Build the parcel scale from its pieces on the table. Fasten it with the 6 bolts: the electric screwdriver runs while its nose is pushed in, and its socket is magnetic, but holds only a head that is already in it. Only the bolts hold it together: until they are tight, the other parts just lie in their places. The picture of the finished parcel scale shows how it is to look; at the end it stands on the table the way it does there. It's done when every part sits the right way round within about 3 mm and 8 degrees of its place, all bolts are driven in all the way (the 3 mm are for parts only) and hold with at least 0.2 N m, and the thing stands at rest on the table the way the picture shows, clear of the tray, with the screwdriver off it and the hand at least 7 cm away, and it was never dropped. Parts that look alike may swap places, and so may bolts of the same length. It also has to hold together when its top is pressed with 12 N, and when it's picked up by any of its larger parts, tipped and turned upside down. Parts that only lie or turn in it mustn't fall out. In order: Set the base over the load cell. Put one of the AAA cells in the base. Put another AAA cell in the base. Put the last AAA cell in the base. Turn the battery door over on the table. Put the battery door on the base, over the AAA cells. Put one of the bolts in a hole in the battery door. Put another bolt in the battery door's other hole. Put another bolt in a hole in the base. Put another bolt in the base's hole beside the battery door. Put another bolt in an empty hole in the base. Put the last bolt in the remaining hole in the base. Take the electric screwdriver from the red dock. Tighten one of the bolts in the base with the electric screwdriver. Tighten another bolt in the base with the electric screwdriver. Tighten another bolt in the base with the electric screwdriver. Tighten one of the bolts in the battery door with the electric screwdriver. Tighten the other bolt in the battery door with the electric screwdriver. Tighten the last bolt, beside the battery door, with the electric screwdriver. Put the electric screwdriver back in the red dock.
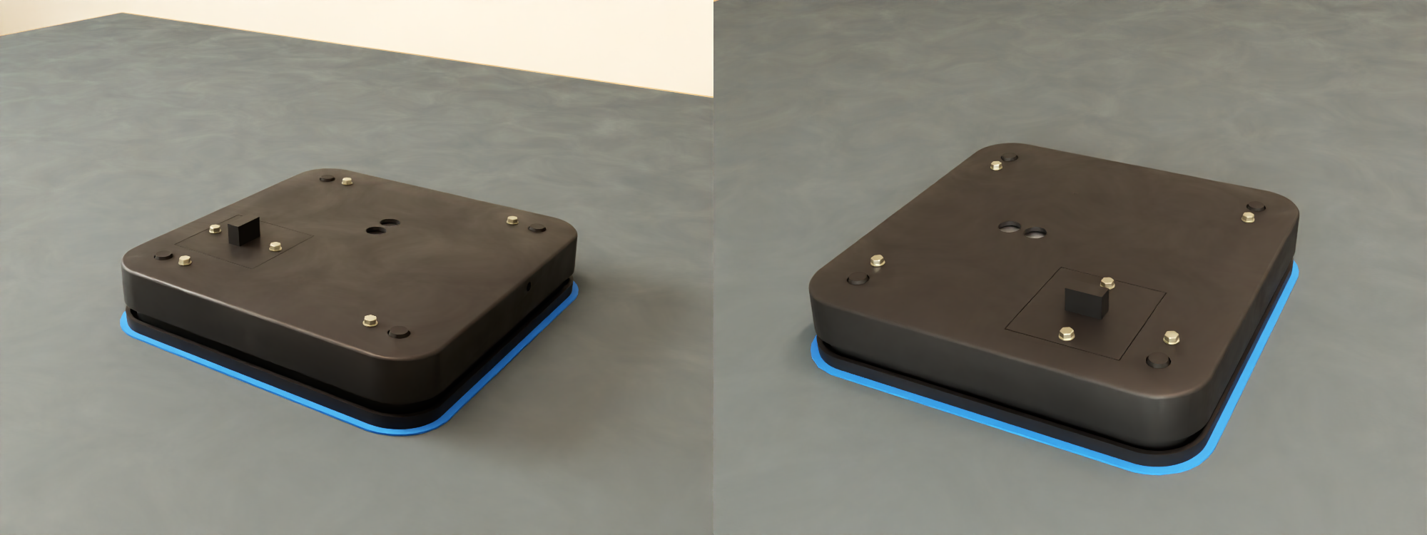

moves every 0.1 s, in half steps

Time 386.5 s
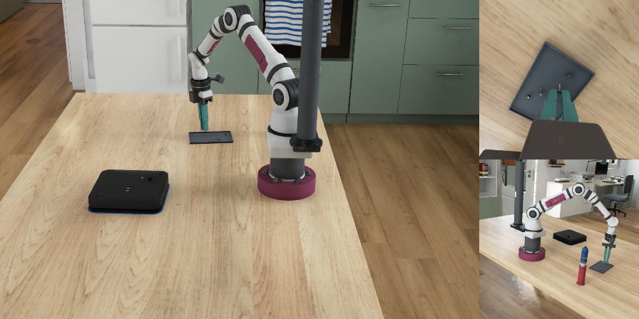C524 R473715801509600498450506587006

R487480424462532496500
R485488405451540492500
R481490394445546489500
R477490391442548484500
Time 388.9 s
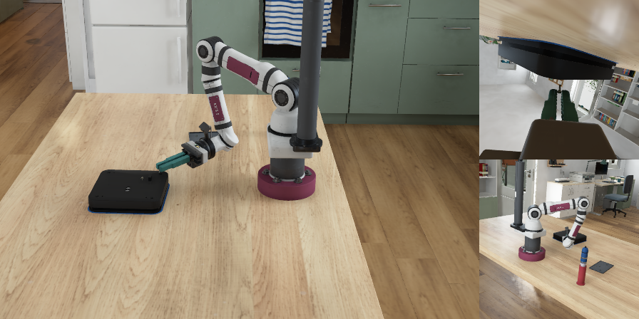C524 R448708701421509440561505421006

R493510476489520483500
R496506489493512493500
hold
hold
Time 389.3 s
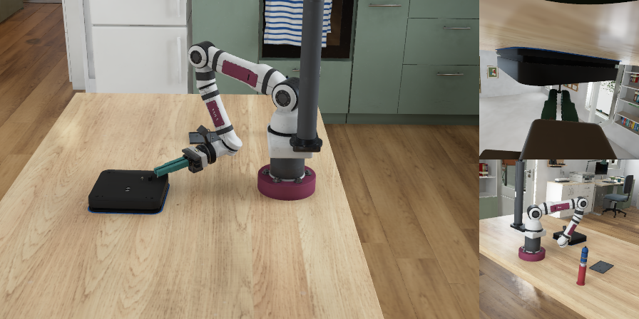C524 R447710698416512447553496415006

hold
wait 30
R500502498
R503504495
R503506495
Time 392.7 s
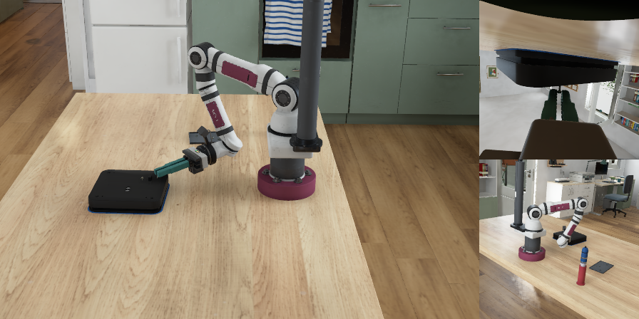C524 R448710697416512447553496415006

R503504496
R500502498
R500504498500500498500
R500506500
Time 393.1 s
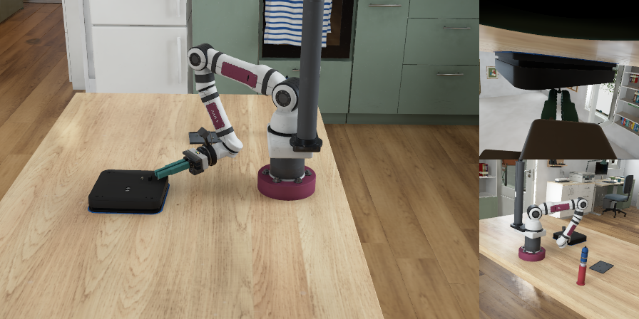C524 R448711697416513447553496415006

R500506500
hold
hold
R500504500
hold
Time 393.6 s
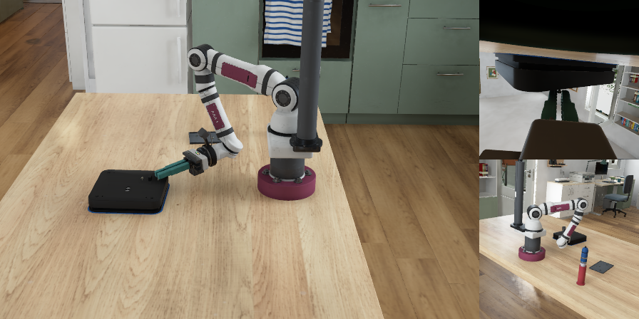C524 R448712697416512447553496415006

hold
hold
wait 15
R500504502
hold
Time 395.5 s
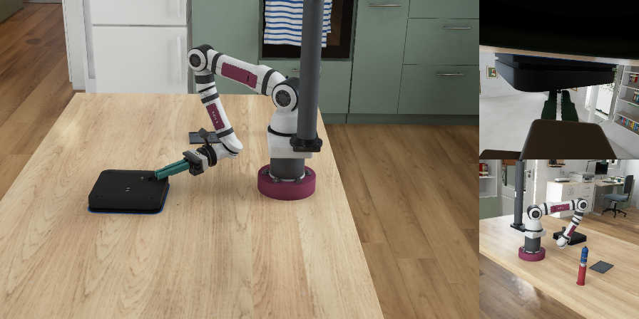C524 R448712697416512446553496416006

hold
hold
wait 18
R502504500
hold
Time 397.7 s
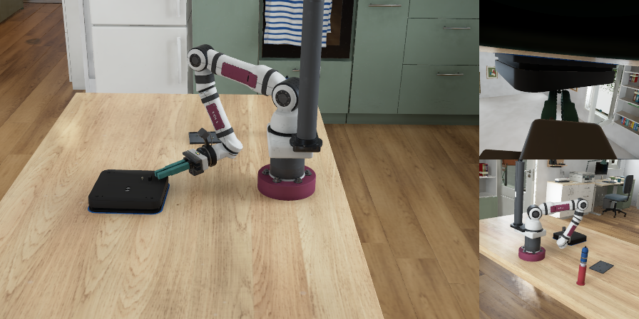C524 R448712697416512447553496415006

hold
R502504500
hold
hold
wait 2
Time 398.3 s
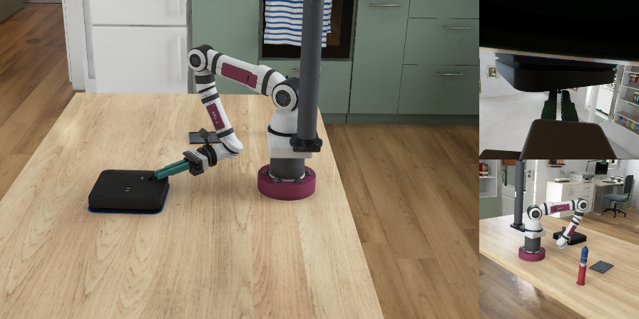C524 R448712697416512447553496415006

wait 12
R500502500
R500504502
hold
hold
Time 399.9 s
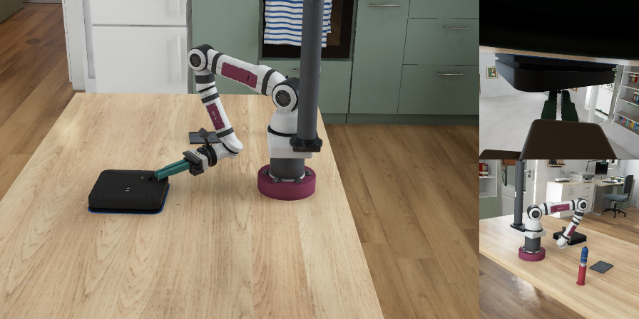C524 R448712697416512446553496416006

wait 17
R500502500
R502502498
R503504496
hold
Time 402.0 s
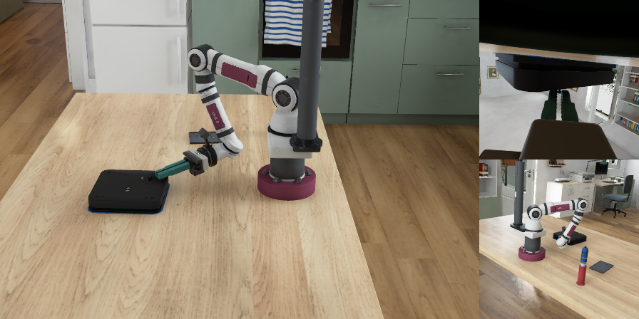C524 R448712697416512447553496415006

hold
hold
hold
R500504500
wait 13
R498502502
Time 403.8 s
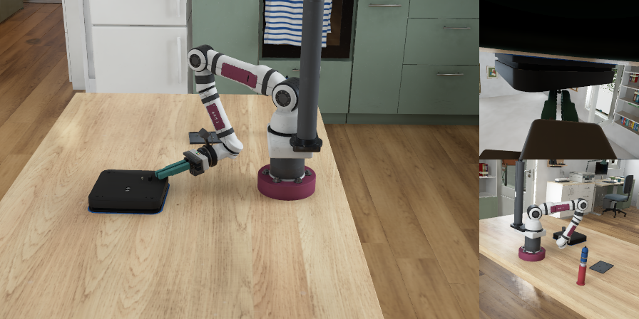C524 R448712697416512447553496415006

hold
R495502503
hold
R498502502
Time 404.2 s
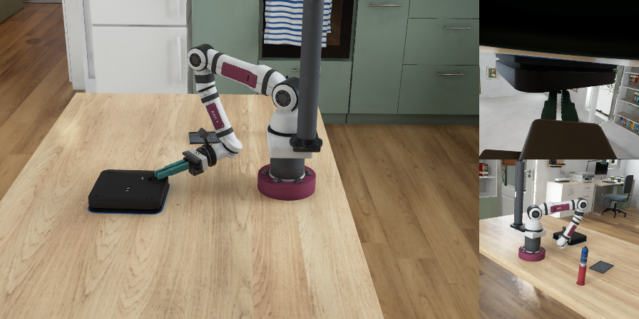C524 R447712697416513447553496415006

hold
R500502500
hold
hold
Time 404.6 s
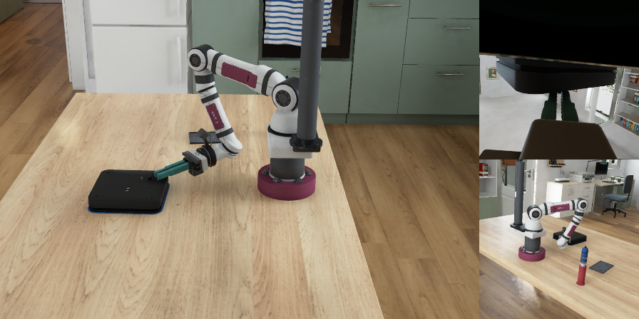C524 R447712697416513447553496415006

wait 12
R502502498
R502504498
R502506500
hold
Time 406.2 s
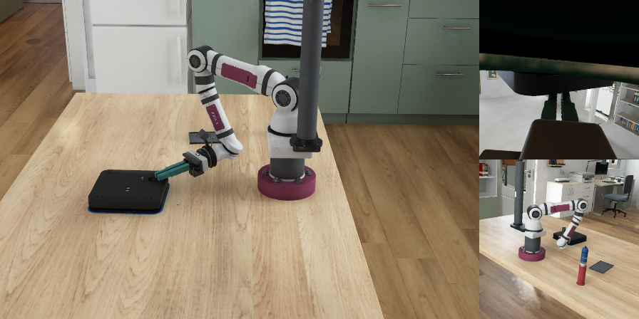C524 R448713697416513447553496415006

R500502500
hold
hold
hold
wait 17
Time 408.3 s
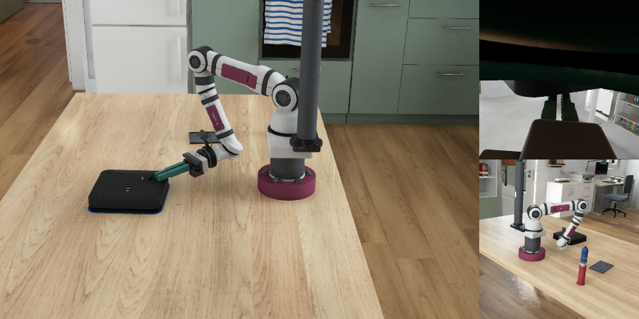C524 R448713697416513447553496415006

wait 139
R500500500500500500515
R500500500500500500507
hold
hold
hold
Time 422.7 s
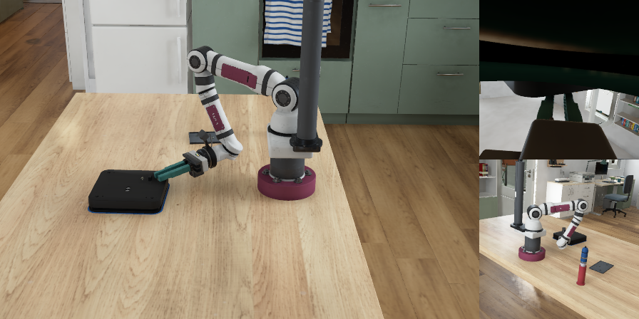C524 R448713697416513447553496415013

hold
hold
R500496500
R500492500
R500482500
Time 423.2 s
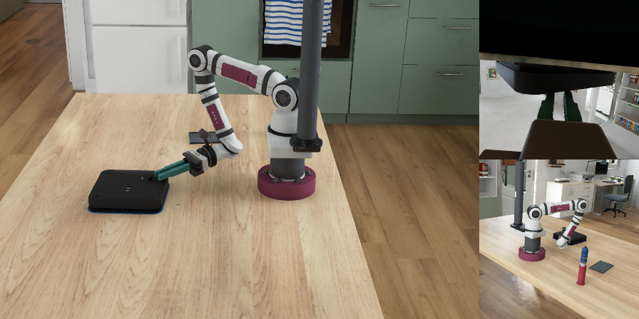C524 R448712697416513447553496415013

R500472502502500500500
R502468513507500497500
R505472527515498495500
R509484549527498489500
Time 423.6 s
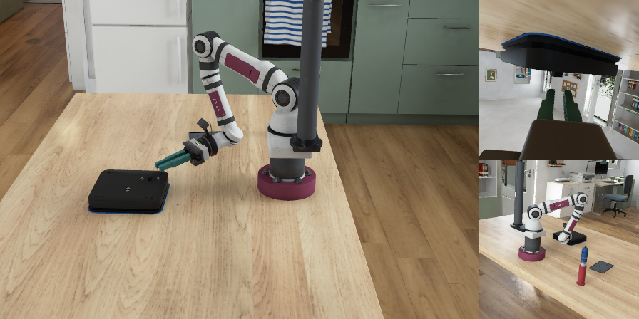C524 R448706701417519447554501416013

R510496569538498485500
R515506587547494481500
R517514597551492478500
R518518604552490476500
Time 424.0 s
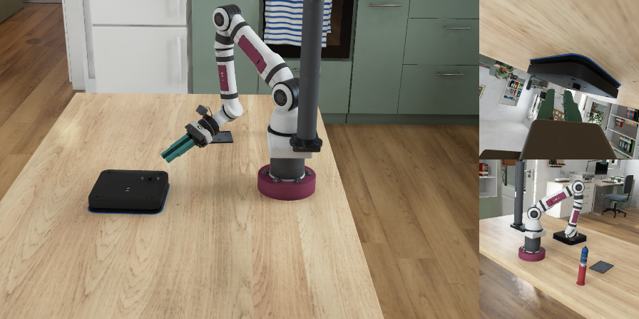C524 R452707719424546455559520422013

R519518606552490476500
R519516606550488475500
R519516606548484473500
R519516608544484472500
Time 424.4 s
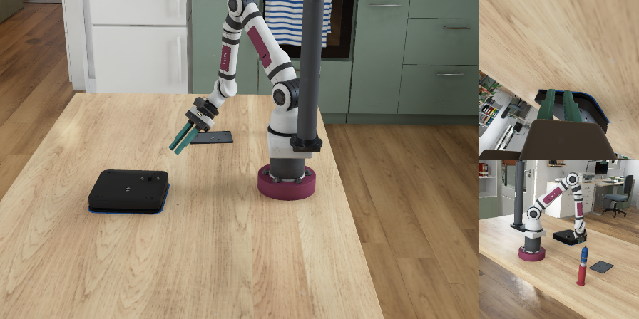C524 R456709741438571467571533437013

R519514608544484474500
R521514606542482474500
R521514606539480471500
R521512608537480471500
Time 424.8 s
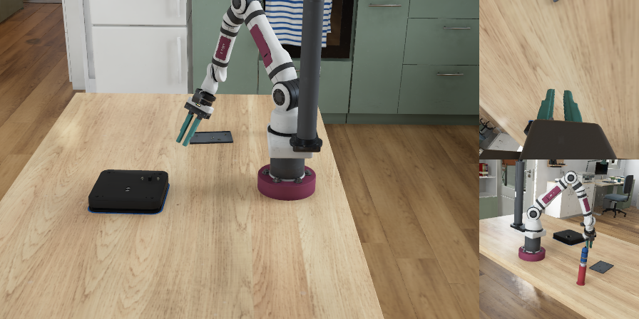C524 R460711762456588481584533457013

R522510611537480471500
R523510609534480472500
R521512606530480471500
R521510606529480469500
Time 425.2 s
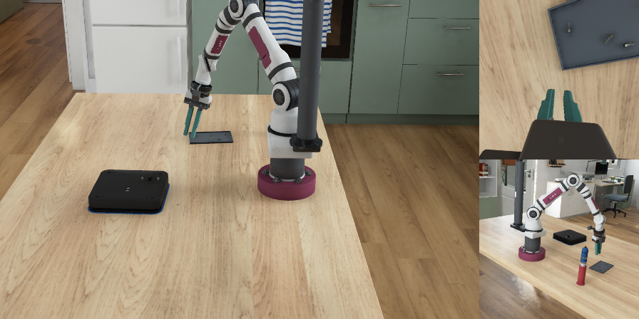C524 R464712784476597496594523476013

R521510606527480469500
R519508596524482472500
R518508583521484476500
R514506562516488481500
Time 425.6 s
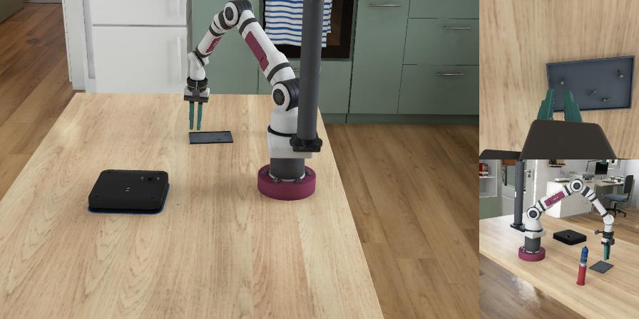C524 R467713802493599508599508490013

R510504541511492486500
R504502521
hold
hold
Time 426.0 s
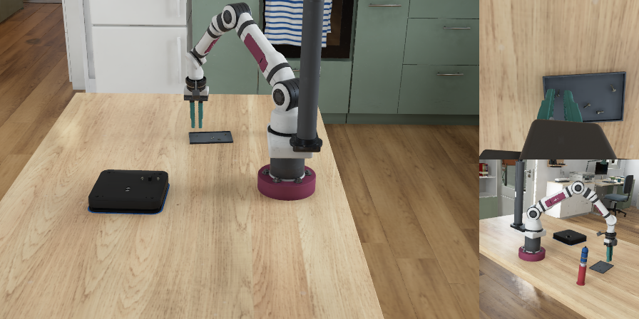C524 R468714806497599511600504492013

hold
hold
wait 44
R500504498
R499508494
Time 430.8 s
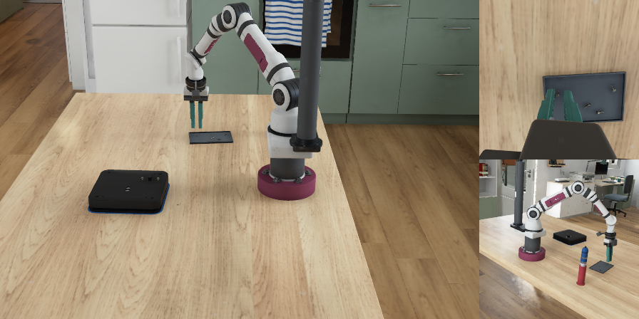C524 R468714806497599512600504493013

R498512487500502500500
R499516484
R499522484500502500500
R499524485
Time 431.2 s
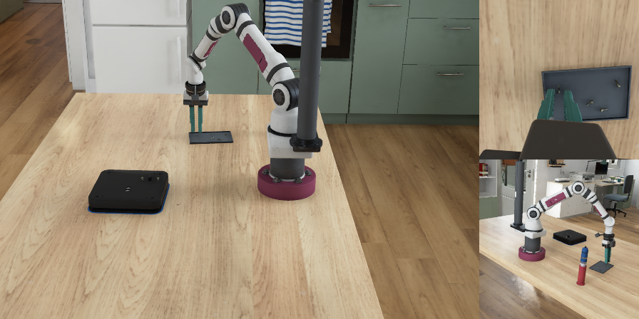C524 R468717803497599512600504491013

R498520491500502500500
R499516496
R500512500
R500508500
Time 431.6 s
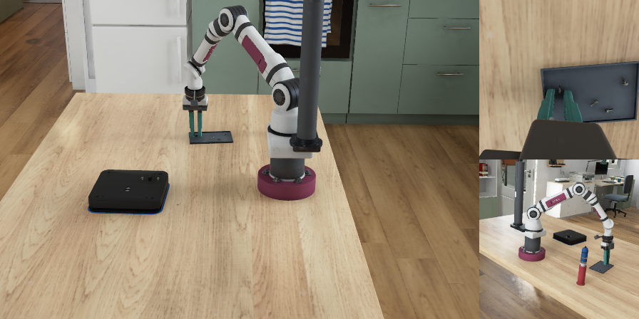C524 R468721802497599512599504490013

hold
R500502500500500500487
hold
hold
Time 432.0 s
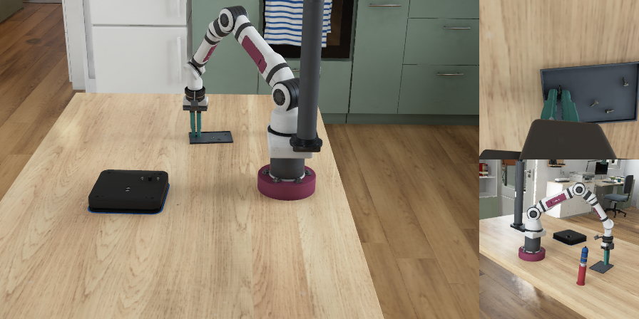C524 R468721802498599512599504490007

hold
hold
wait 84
R500500498
R500494498
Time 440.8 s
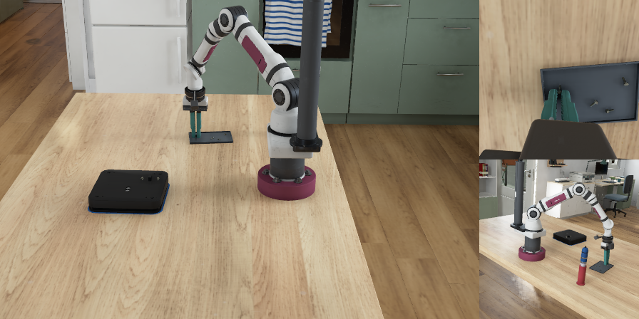C524 R468721802497599512599504490006

R500486500
R500474500
R497468493498500500500
R492464480494500501500
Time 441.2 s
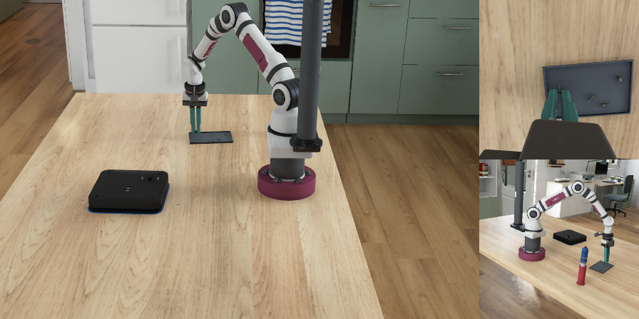C524 R467716801497599511599504490006

R485468462487500502500
R477474440481502502500
R469482422477502502500
R463486409473500503500
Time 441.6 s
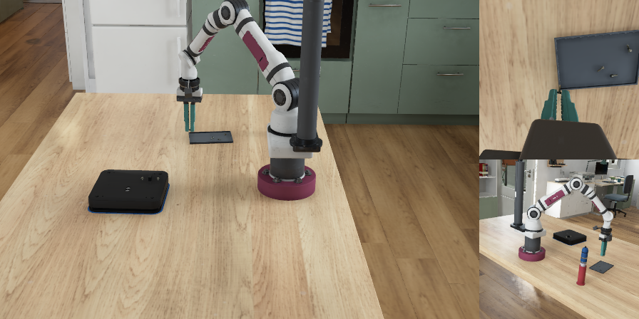C524 R462711788496600499599504489006

R459488402469500504500
R459488398467502503500
R459486398469502504500
R459486400469502504500
